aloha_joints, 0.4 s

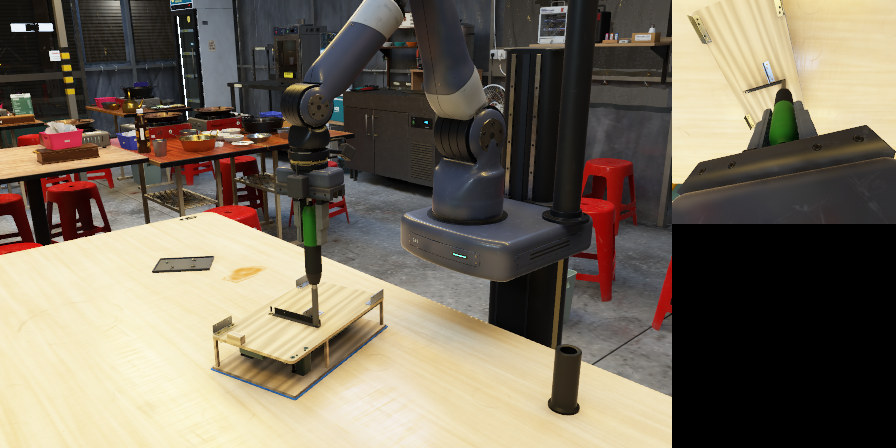R joints 4 29 104 1 48 156, 436 -21 1003, 1 1 -100, -34 94 1, 30. Torso joints 588. Base. Camera 1016 822 1332, -57 -77 -29, -79 61 -3
[0.062, 0.507, 1.809, 0.015, 0.830, 2.724, 0.28, 0.588, 0.000, 0.000, 0.000]

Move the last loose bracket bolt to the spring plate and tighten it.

[0.068, 0.515, 1.813, 0.014, 0.818, 2.719, 0.00, 0.588, 0.000, 0.000, 0.000]
